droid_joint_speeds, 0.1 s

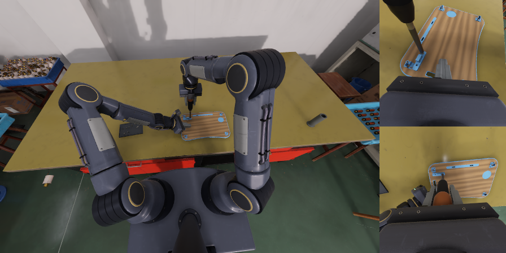R joints -32 45 -17 81 -8 62 24, 519 -52 171, 0 0 -100, 0 -100 0, 34. L joints 12 60 21 110 91 11 10, 457 -37 26, 20 -75 -64, -96 -26 0, 0. Torso joints 481. Base. Camera 41 -5 719, 51 -5 -86, -9 -100 0

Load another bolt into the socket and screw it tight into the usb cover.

[-0.02, -0.04, 0.00, -0.06, 0.00, 0.11, 0.00, 0.78, -0.03, -0.04, -0.02, 0.01, -0.14, 0.00, 0.19, 1.00, 0.001, 0.000, 0.000, 0.00]
